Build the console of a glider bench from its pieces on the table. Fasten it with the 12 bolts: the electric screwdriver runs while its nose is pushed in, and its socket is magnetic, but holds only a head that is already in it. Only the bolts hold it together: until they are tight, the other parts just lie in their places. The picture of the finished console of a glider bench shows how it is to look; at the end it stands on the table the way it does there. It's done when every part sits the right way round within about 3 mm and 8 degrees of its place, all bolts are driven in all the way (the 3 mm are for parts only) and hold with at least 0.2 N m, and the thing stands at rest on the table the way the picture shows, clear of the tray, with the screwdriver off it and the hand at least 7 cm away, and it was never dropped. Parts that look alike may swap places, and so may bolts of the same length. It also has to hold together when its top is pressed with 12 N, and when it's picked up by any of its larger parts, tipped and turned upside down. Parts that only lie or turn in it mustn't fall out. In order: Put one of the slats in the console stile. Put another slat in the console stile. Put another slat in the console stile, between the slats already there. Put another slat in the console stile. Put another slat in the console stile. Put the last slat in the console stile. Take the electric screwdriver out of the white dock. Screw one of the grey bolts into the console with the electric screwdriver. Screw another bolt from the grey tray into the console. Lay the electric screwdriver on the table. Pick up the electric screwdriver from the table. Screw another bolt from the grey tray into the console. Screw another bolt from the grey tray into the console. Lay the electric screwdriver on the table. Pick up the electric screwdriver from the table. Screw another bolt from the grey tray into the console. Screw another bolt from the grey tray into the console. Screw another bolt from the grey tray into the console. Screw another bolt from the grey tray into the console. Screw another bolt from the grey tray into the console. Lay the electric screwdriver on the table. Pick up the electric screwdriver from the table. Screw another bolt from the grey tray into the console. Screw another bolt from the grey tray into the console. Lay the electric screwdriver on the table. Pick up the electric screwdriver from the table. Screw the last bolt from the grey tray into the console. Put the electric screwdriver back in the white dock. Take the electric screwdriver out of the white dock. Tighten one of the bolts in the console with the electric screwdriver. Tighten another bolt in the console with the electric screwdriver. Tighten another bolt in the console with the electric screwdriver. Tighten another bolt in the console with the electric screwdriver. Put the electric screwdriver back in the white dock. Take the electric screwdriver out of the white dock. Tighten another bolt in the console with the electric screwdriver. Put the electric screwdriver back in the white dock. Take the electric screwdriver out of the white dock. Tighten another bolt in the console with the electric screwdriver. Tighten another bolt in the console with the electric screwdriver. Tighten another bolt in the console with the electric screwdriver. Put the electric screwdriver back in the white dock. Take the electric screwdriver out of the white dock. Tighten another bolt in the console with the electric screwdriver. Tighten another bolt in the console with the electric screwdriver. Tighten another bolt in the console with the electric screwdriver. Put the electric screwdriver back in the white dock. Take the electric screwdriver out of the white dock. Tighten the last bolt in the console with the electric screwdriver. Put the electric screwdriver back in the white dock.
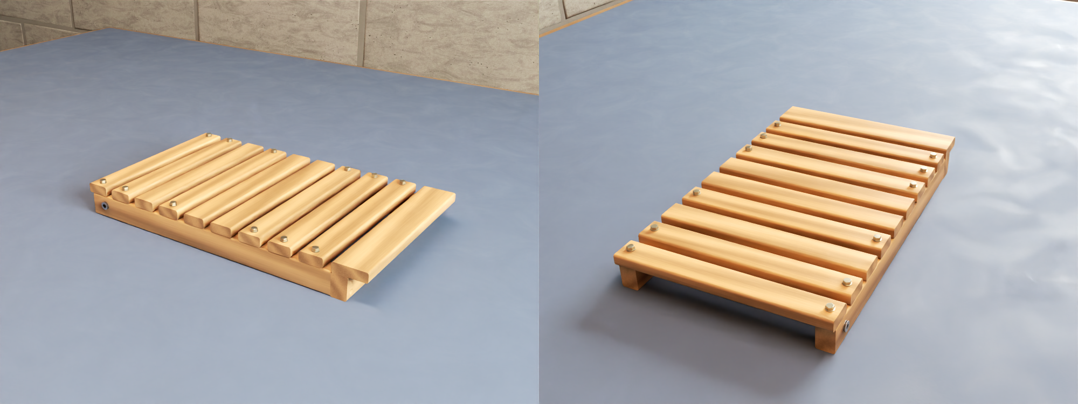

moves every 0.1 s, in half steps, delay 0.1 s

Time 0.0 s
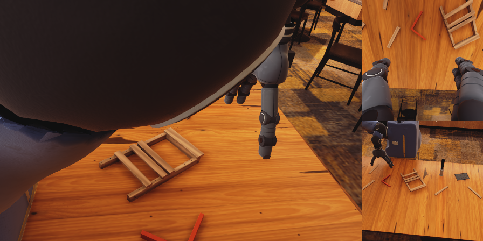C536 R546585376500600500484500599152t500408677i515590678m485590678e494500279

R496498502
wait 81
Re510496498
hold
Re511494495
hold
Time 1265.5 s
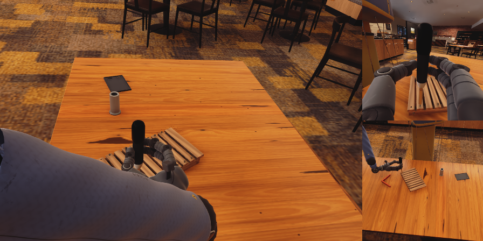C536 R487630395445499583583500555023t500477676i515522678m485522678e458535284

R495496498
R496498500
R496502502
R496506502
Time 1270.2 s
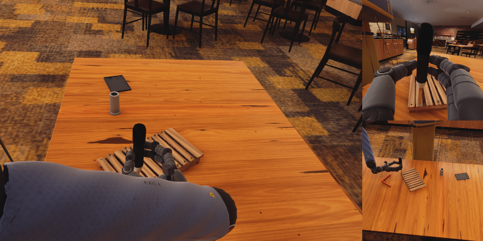C536 R487633394445498583583500555023t500477676i515522678m485522678e456546287

hold
R496502502
hold
hold
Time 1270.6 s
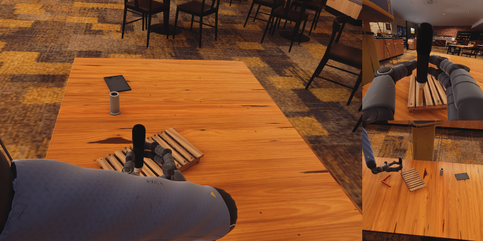C536 R487633394445498583583500555023t500477676i515522678m485522678e457546287

hold
hold
hold
hold
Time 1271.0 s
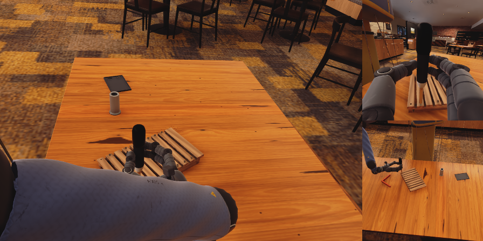C536 R487633394445498583583500555023t500477676i515522678m485522678e457546287

hold
hold
hold
hold
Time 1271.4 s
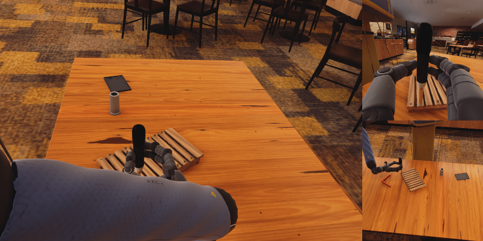C536 R487633394445498583583500555023t500477676i515522678m485522678e457546287

hold
hold
hold
hold
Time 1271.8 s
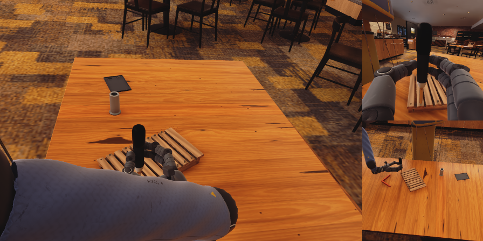C536 R487633394445498583583499555023t500477676i515522678m485522678e457546287

hold
R494500501
R494496501
R494494502
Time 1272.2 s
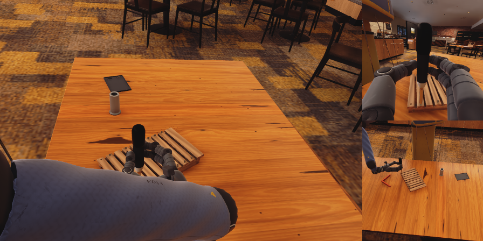C536 R487633394445498583583499555023t500477676i515522678m485522678e457545287

R496494502
R496494500
hold
hold
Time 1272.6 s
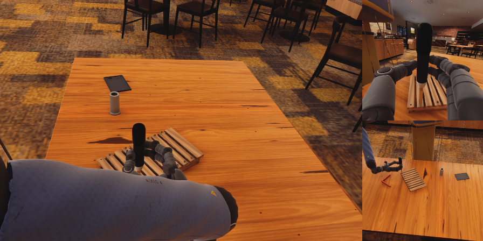C536 R487632394445498583583500555023t500477676i515522678m485522678e456545287

hold
hold
hold
hold
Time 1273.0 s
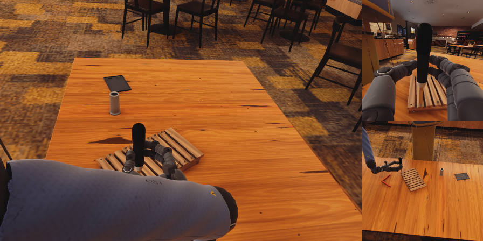C536 R487632394445498583583500555023t500477676i515522678m485522678e456545287

R502496504
R507496506
R504496505
R496496502
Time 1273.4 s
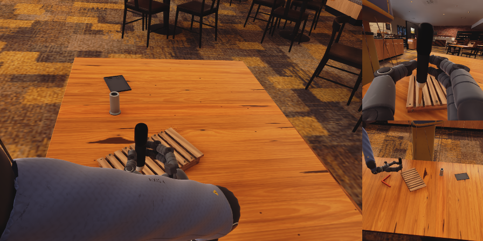C536 R489632395445498583583500555023t500477676i515522678m485522678e457545288

R487494495
R480494489
R483494492
R491496499
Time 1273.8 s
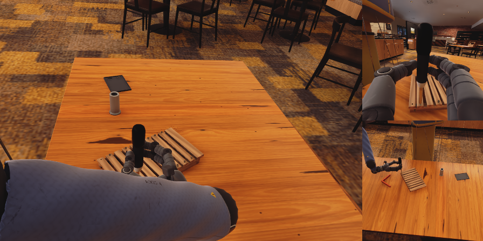C536 R486632393445498583583500555023t500477676i515522678m485522678e456544286

R503496512
R510496519
R508496514
R499494503
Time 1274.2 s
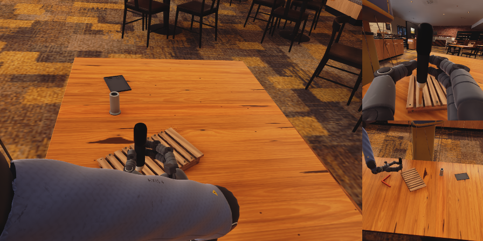C536 R488632395445498583583500555023t500477676i515522678m485522678e457545287

R486496493
R478496490
R482496493
R491496499
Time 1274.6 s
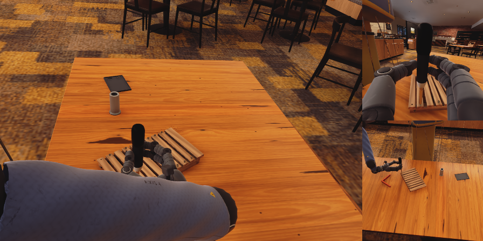C536 R486632393445498583583500555023t500477676i515522678m485522678e456545286

R505496511
R512496517
R506496515
R498496505
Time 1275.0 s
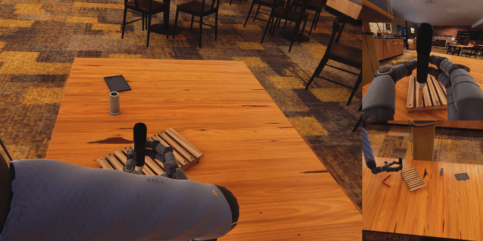C536 R488632395445498583583500555023t500477676i515522678m485522678e457546287

R484496494
R477496488
R483496492
R494494501
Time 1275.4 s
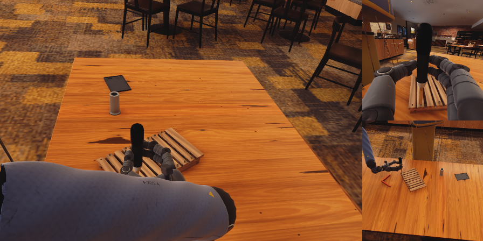C536 R486632394445499583583500555023t500477676i515522678m485522678e455545285

R503496512
R510496518
R505496513
Ri500482493
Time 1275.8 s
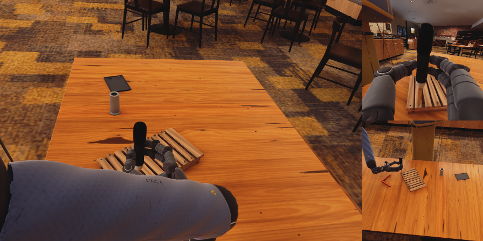C536 R488632396445499583583500555023t500477676i515522678m485522677e457546287

R487494495
R477494488
hold
hold
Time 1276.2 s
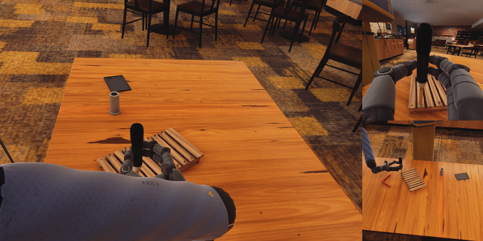C536 R486632394445499583583500555023t500477676i515522678m485523678e455545286

R502496504
R507496506
R504496505
hold
